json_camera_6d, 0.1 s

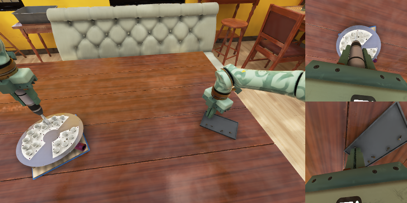R 261 60 679, -4 71 70, 50 62 -60, 3. L -432 -1 526, 0 69 72, 99 -11 10, 32. Base. Head -8 46. Camera 1303, 0 -70 -71
{"right": {"position": [0.261, 0.060, 0.679], "rotation": [0.863, -0.327, 0.385, 0.504, 0.619, -0.603], "gripper": 0.003}, "left": {"position": [-0.432, -0.001, 0.526], "rotation": [-0.149, -0.713, 0.685, 0.989, -0.107, 0.103], "gripper": 0.032}, "base": [0.000, 0.000, 0.000], "head": [-0.140, 0.796]}

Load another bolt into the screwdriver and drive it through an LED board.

{"right": {"position": [0.261, 0.062, 0.680], "rotation": [0.862, -0.327, 0.388, 0.506, 0.616, -0.603], "gripper": 0.007}, "left": {"position": [-0.432, 0.002, 0.528], "rotation": [-0.148, -0.711, 0.687, 0.989, -0.108, 0.102], "gripper": 0.022}, "base": [0.000, 0.000, 0.000], "head": [-0.139, 0.796]}
